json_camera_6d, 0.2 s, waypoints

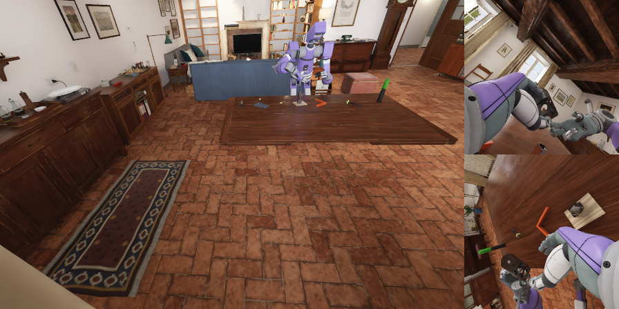R 766 -792 1951, 96 -16 24, 14 99 9, 62, tips 15 8 124, 24 85 126, 6 85 125, -10 40 66. L 873 -807 1966, -96 21 -19, -21 -8 97, 36, tips 16 -21 124, 24 -72 125, 6 -72 125, -10 -43 56. Base. Camera 1571, -5 -80 -59
{"right": {"position": [0.766, -0.792, 1.951], "rotation": [0.252, 0.048, -0.967, 0.145, 0.986, 0.087], "gripper": 0.062, "thumb": [0.015, 0.008, 0.124], "index": [0.024, 0.085, 0.126], "middle": [0.006, 0.085, 0.125], "ring": [-0.010, 0.040, 0.066]}, "left": {"position": [0.873, -0.807, 1.966], "rotation": [-0.193, -0.973, -0.125, -0.211, -0.083, 0.974], "gripper": 0.036, "thumb": [0.016, -0.021, 0.124], "index": [0.024, -0.072, 0.125], "middle": [0.006, -0.072, 0.125], "ring": [-0.010, -0.043, 0.056]}, "base": [0.000, 0.000, 0.000]}

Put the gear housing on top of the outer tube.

{"right": {"position": [0.790, -0.791, 1.958], "rotation": [0.207, 0.076, -0.975, 0.176, 0.978, 0.113], "gripper": 0.062, "thumb": [0.015, 0.008, 0.124], "index": [0.024, 0.085, 0.126], "middle": [0.006, 0.085, 0.125], "ring": [-0.010, 0.040, 0.067]}, "left": {"position": [0.873, -0.807, 1.966], "rotation": [-0.193, -0.973, -0.127, -0.211, -0.085, 0.974], "gripper": 0.021, "thumb": [0.016, -0.035, 0.121], "index": [0.023, -0.065, 0.124], "middle": [0.006, -0.065, 0.123], "ring": [-0.011, -0.043, 0.056]}, "base": [0.000, 0.000, 0.000]}
